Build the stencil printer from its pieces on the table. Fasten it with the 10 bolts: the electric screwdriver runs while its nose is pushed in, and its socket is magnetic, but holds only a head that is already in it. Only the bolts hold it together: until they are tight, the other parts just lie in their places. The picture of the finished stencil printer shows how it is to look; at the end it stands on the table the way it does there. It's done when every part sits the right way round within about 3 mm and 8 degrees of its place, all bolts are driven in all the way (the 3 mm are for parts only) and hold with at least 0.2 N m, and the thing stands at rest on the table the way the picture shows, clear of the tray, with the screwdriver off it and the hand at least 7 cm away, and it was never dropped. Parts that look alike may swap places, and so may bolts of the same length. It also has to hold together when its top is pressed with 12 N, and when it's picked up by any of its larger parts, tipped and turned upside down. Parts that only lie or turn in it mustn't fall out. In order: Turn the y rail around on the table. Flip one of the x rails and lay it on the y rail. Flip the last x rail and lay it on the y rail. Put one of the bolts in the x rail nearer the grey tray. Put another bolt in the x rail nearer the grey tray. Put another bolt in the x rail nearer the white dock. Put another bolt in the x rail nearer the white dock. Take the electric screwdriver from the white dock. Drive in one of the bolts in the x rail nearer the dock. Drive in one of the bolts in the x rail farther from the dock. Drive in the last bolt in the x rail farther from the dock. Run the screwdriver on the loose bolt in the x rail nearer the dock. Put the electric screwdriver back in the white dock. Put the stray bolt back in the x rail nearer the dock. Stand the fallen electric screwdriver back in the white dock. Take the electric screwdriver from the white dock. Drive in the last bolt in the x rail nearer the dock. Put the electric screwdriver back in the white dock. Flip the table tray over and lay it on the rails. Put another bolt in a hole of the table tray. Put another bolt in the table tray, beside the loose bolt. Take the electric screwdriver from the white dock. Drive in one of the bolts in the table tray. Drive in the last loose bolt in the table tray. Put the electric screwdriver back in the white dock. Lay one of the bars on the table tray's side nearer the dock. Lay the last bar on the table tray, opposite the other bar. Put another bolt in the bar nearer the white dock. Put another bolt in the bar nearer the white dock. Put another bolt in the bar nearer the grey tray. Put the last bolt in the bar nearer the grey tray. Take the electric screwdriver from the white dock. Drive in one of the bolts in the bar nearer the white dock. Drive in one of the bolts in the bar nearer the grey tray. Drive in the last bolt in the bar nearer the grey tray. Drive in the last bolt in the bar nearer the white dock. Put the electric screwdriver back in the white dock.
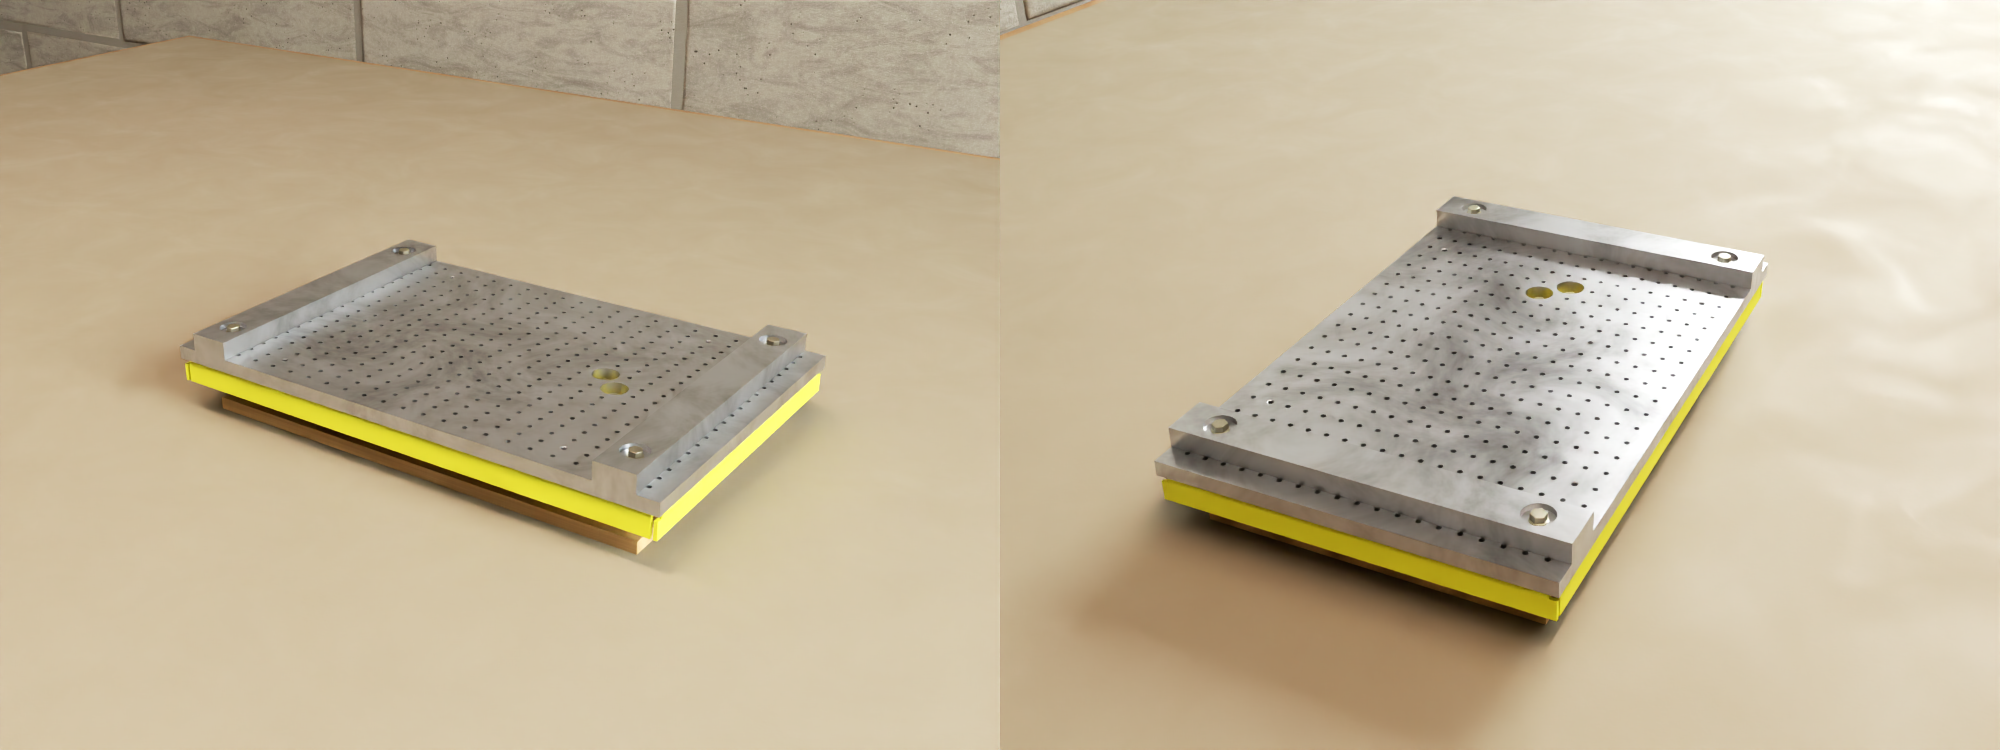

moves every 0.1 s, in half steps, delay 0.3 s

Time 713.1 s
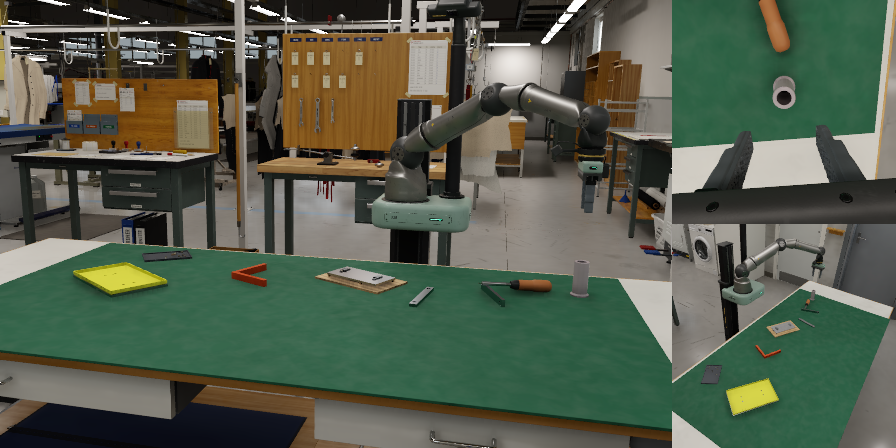C511 R669578680500600499523501597058e625507759

hold
hold
hold
hold
hold
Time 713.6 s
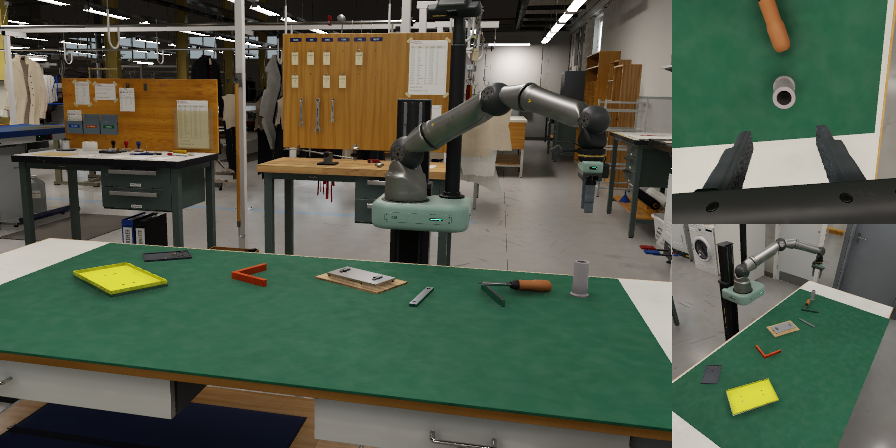C511 R669578680500600499523501597058e625507759

hold
hold
hold
hold
hold
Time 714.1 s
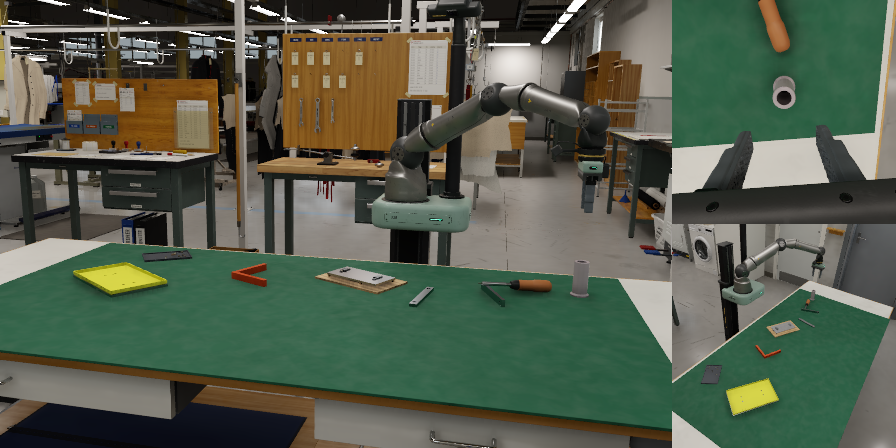C511 R669578680500600499523501597058e625507759

hold
hold
hold
hold
hold
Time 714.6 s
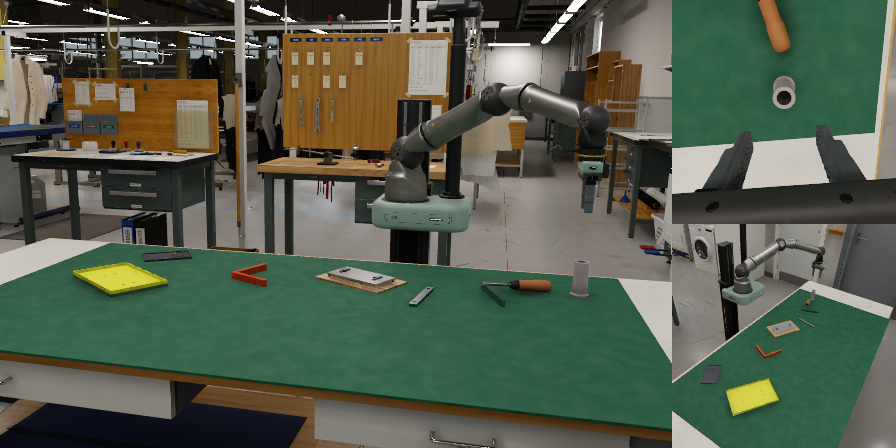C511 R669578680500600499523501597058e625507759

hold
hold
hold
hold
hold
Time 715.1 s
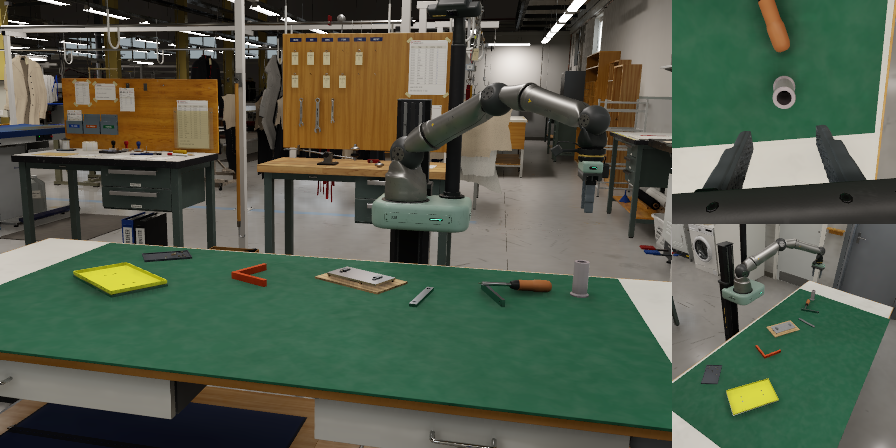C511 R669578680500600499523501597058e625507759

hold
hold
hold
hold
hold
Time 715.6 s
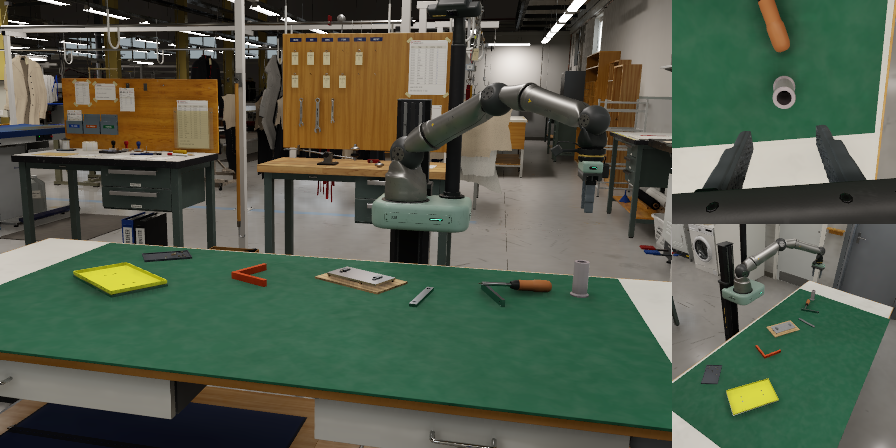C511 R669578680500600499523501597058e625507759

hold
hold
hold
hold
hold
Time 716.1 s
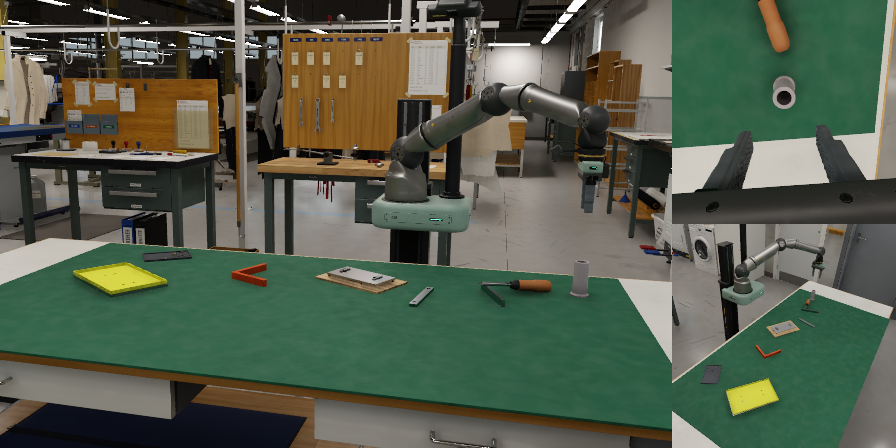C511 R669578680500600499523501597058e625507759

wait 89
R498502500
R492504500
R479510501500498500496
R466516504500494500500
R454524505500492500492
R440530502500492500500e488472509
R427536503500490500487
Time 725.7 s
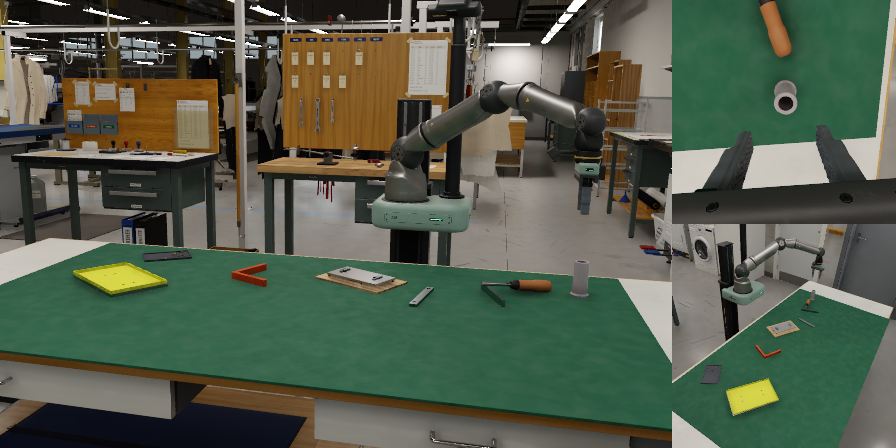C511 R666579680500600499521501598058e624505759

R421540506500488500500
R415542505500488502495
R411546504500486500500
R411548504500486500495
R410546506500488500500e472490489
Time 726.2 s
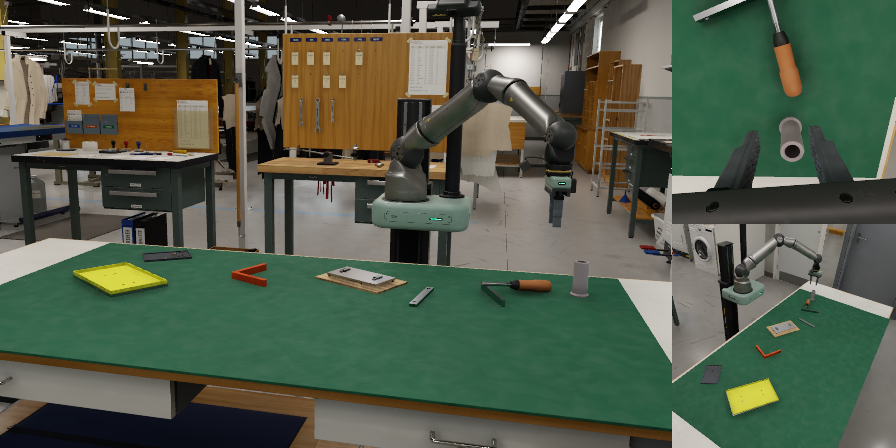C511 R647589681500600499512501599040e619497761

R412544506500488500494
R412544506500488500500
R417544505500488500496
R424544507500488500500
R433544507500490502500
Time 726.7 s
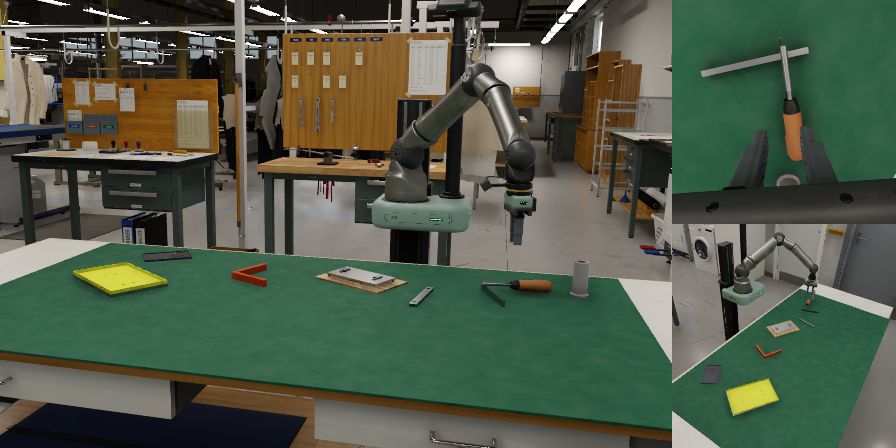C511 R625601682500600499500501600029e610493758

R444544503500492502500e483512477
R461544501500494500497
R475542500500498500507
R487538501500498500500
R496534501
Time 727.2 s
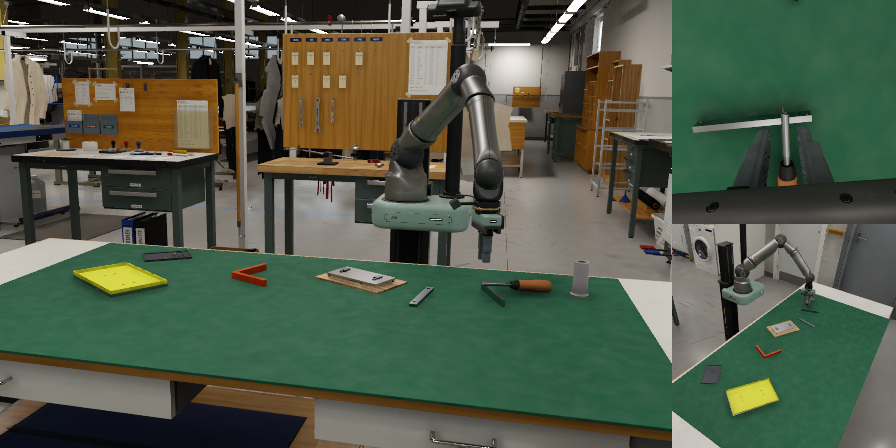C511 R603615684500600499489501599022e602494751

R499528498
R500518498
R502510500
hold
hold
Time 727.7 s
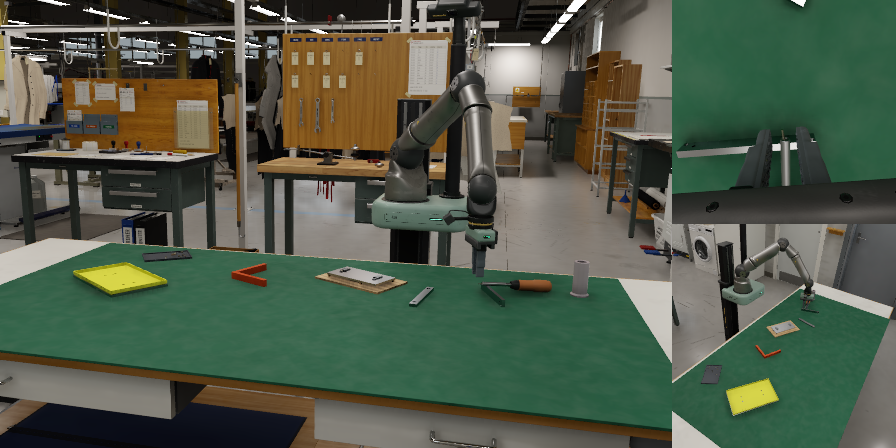C511 R601624684500600499488501599022e600499746

hold
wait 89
R500500500500500500503
R500502498
R502504499500498500490
R502510499500496500500
